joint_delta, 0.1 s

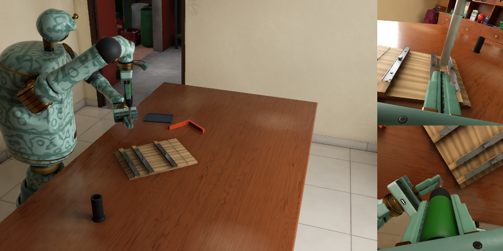R joints 134 4 -107 101 145 -86 112, 400 41 258, 2 0 -100, 0 -100 0, 34. L joints 35 54 -63 119 142 -18 89, 398 50 100, 26 -95 -14, -96 -27 0, 2. Torso joints 260. Base. Camera 504 -1623 937, 9 89 -45, 100 -10 1

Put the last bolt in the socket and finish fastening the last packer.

R496500497505492506502466 L501500500500500499501498 B500500500
